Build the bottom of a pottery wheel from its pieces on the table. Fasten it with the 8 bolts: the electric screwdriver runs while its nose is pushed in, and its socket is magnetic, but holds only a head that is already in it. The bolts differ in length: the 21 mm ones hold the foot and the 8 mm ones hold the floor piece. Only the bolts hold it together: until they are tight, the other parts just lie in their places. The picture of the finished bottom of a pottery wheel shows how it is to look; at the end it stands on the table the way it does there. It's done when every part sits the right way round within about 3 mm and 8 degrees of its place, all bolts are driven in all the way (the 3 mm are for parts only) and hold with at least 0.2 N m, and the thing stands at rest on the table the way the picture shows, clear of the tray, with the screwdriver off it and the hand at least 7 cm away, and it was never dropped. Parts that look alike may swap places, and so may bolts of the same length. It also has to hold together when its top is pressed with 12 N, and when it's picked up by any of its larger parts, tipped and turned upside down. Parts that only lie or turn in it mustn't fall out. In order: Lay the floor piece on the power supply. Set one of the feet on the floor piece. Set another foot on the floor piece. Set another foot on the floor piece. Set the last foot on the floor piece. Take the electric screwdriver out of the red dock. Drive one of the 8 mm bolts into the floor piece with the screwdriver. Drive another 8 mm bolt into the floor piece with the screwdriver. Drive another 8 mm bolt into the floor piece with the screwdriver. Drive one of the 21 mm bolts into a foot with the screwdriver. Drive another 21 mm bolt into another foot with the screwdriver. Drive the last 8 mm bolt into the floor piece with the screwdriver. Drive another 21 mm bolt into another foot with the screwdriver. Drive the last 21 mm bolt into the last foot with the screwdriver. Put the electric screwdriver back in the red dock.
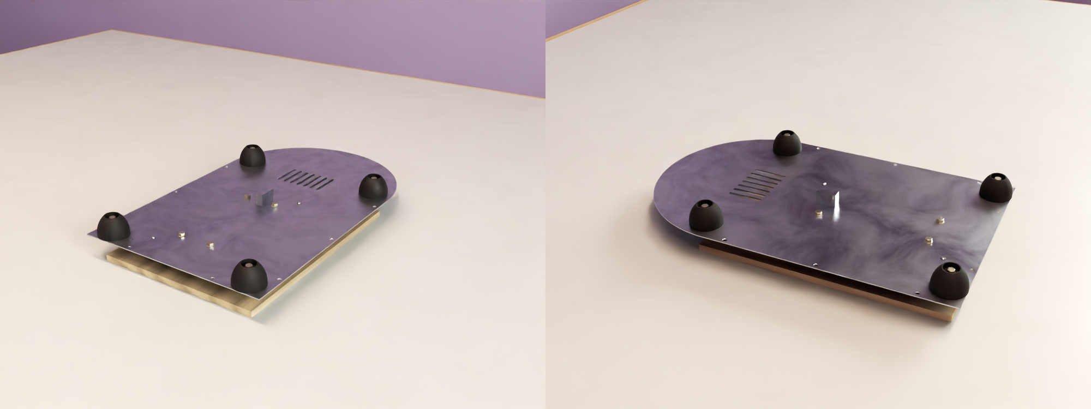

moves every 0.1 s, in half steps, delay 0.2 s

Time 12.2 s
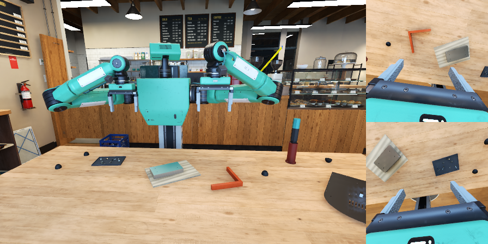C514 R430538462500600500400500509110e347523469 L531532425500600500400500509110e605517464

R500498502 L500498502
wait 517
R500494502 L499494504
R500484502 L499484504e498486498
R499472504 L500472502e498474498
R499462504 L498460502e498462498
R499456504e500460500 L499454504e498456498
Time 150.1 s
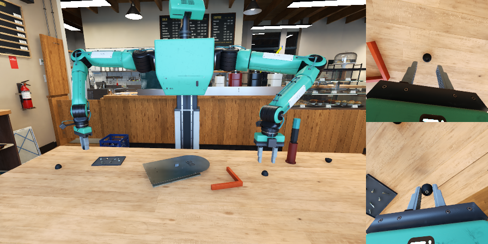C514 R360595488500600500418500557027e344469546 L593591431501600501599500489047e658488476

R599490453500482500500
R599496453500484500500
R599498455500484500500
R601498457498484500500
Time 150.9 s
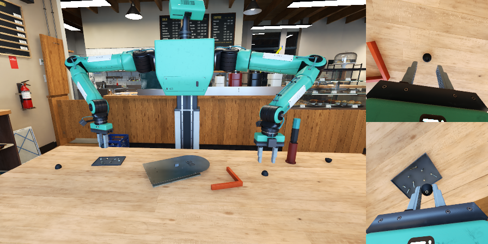C514 R400588470500600500408500538027e343484521 L593591431501600500599500489047e658487476

R601498455498484500500
R601494453498484500500
R601494455500484500500
R599498453500484500500
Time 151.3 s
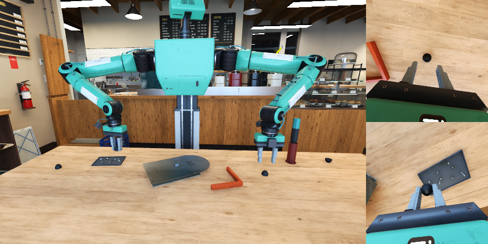C514 R418589462500600500404500529027e347493505 L593592431500600501599500489047e658488476

R596500452500484500500e558538396
R595504454500486500500
R594510458498486500500
R582520468498486498500
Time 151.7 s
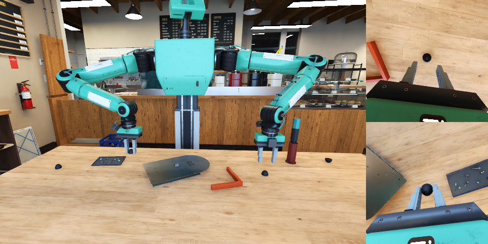C514 R441588451500600500401500516027e360504478 L593591431500600501599500489047e658488476

R551528482
R520530494
R504524501
R500516502500500500500
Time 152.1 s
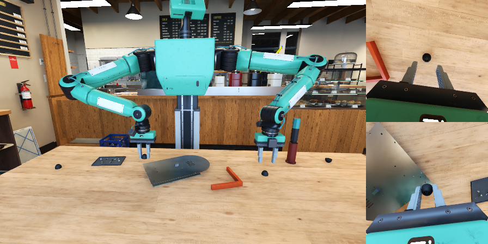C514 R455592444500600500400500509027e369510469 L593592431500600501599500489047e658488476

hold
hold
hold
hold
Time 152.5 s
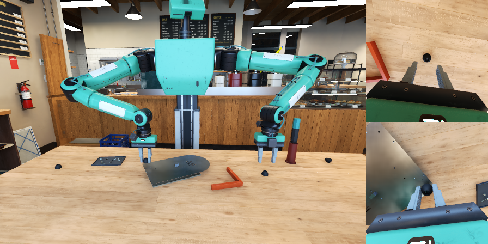C514 R456596444500600500400500509027e371512468 L593591431500600501599500489047e658488476

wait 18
R500500502
R500508502
R498518500
R498520500
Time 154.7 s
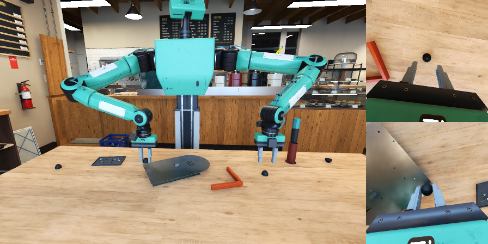C514 R456596444500600500400500509027e371512468 L593591431500600501599500489047e658488476

R498514500
R500506502
R499502504500500500515
hold
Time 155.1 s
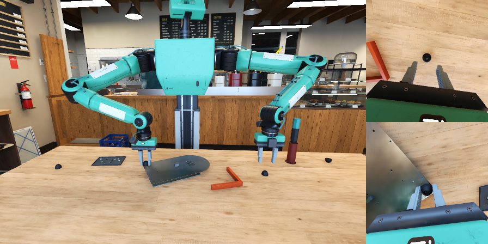C514 R456600444500600500400500509027e371513468 L593591431500600501599500489047e658488476

hold
hold
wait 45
L500502502
L498510502
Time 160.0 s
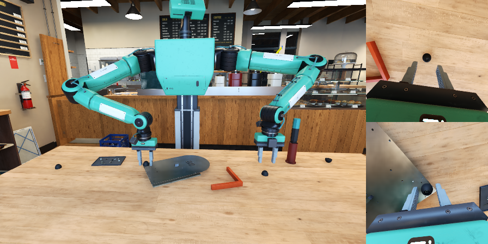C514 R456600444500600500400500509042e371513469 L593591431500600501599500489047e658488476

L498524502
L500542502
L500552502
L500548502
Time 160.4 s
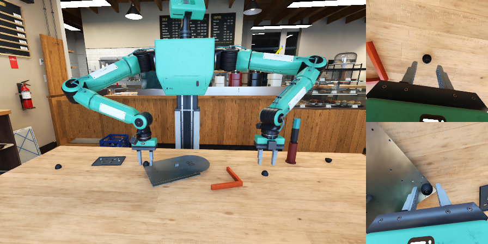C514 R456600444500600500400500509042e371513469 L593597431500600501599500489047e657490474

L500536502
L500526502
L500518502
L498510502
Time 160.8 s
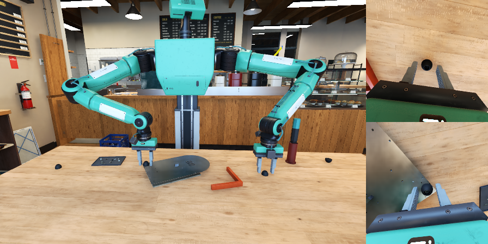C514 R456600444500600500400500509042e371513469 L593605431500600501599500489047e655493472

L498504502
hold
L500500502500500500469
hold
hold
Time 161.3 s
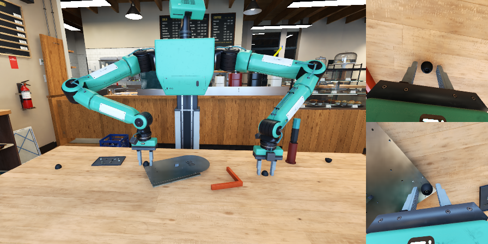C514 R456600444500600500400500509042e371513469 L593607431500600500599500489046e654495471

hold
hold
hold
hold
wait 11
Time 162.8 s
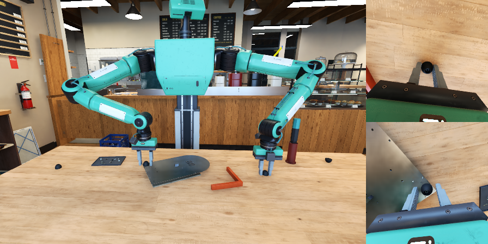C514 R456600444500600500400500509042e371513469 L593607431500600501599500489027e654495471

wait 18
R500494502 L500496502
R500488502 L500490502
R498474502 L500480502
R495456503 L500466502
R479444504500504500504 L498452502
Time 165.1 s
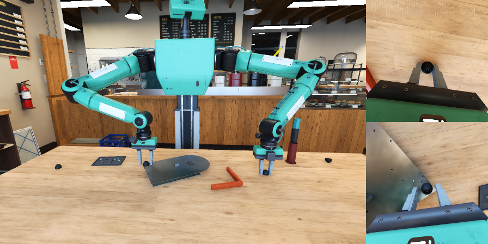C514 R456599444500600500400500509042e371513468 L593606431500600501599500489027e655494471

R452444505500512500500 L494438501
R425458505500520500500 L479438502500502500500
R401478504500526500500 L455444501500508500500
R389496506500528500500e441458578 L430460502500514500500e480502459
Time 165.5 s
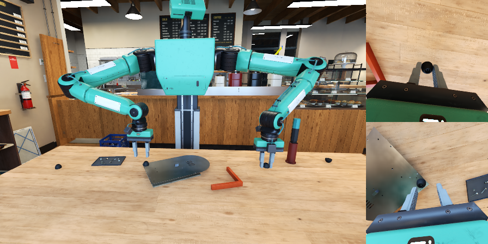C514 R449588445500600500401500515046e366507472 L593596431500600500599500489027e657491474

R387506505500530500500 L413478498500518500500
R389506506500530500500 L404494499500520500500
R386506507500530500500 L402498502500520500500
R388504510500530500500 L403496505500520502500
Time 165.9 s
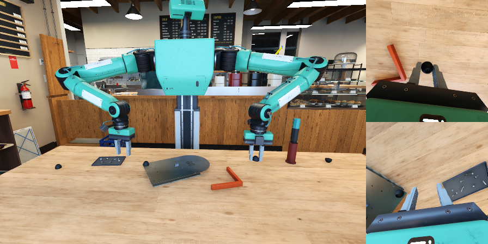C514 R424587445500600500407500537046e351497492 L575589430500600500597500477027e651492464

R389502512500530502500 L405496505500520502500
R392502511500530502500 L405498503500518500500
R396504511500530500500 L405500503500518500500e427524430
R394506511500530500500 L405500503500520500500
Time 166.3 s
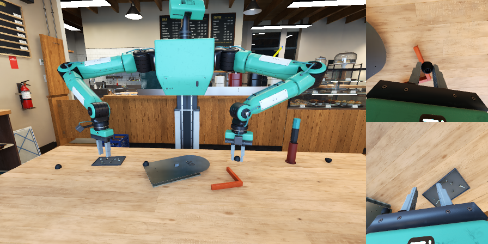C514 R404588447500600500416500554046e346491505 L558589431500600500594500465027e643497454

R391506512500530500500 L404496501498520502500
R392504511500530502500 L406496501498518502500
R394504509500528502500 L406498501500518500500
R396504509500528500500 L412506502500518500500
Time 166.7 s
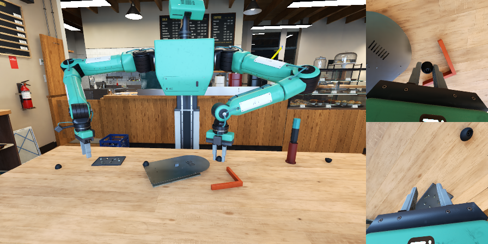C514 R381590449500600500430500571046e344486517 L538588431500600500588500452027e627502440

R396504509500530500500 L426518501500516502500
R398502510500530502500 L448528504500512502500
R408498510500526502500 L473532505
R429496508498520502500 L491528502
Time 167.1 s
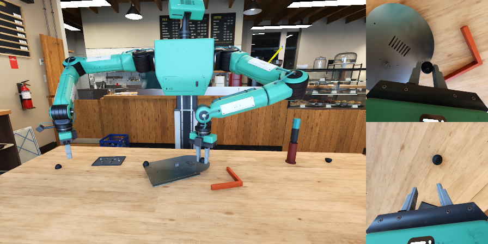C514 R358591451500600500446500584046e343482524 L520591431500600500582500442027e611507431

R452498505498512500500 L502520502
R473500503500508500500 L502512502
L502504500
hold
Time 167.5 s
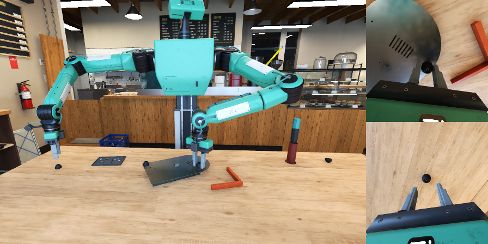C514 R345591452500600500457500590046e343480527 L518596431500600500581500441027e606511431

hold
hold
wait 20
L502504502
L504512503
